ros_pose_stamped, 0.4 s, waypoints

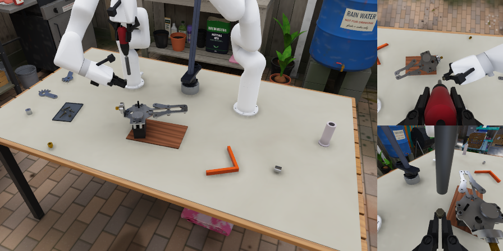R 347 -201 198, -43 74 -53, 87 50 0, 5. L 331 -163 419, 35 2 -93, 7 -100 1, 36. Camera 1286 499 881, -72 -28 -64, -37 93 0
right_pose: {position: {x: 0.3472, y: -0.2014, z: 0.1979}, orientation: {x: -0.437, y: -0.756, z: -0.243, w: 0.422}}
right_gripper: {position: 0.0048}
left_pose: {position: {x: 0.3305, y: -0.1625, z: 0.4188}, orientation: {x: -0.983, y: -0.036, z: -0.180, w: 0.003}}
left_gripper: {position: 0.0365}

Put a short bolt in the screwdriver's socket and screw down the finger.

right_pose: {position: {x: 0.3472, y: -0.2013, z: 0.1979}, orientation: {x: -0.437, y: -0.756, z: -0.243, w: 0.423}}
right_gripper: {position: 0.0000}
left_pose: {position: {x: 0.3346, y: -0.1872, z: 0.4236}, orientation: {x: -0.981, y: -0.004, z: -0.192, w: -0.001}}
left_gripper: {position: 0.0000}
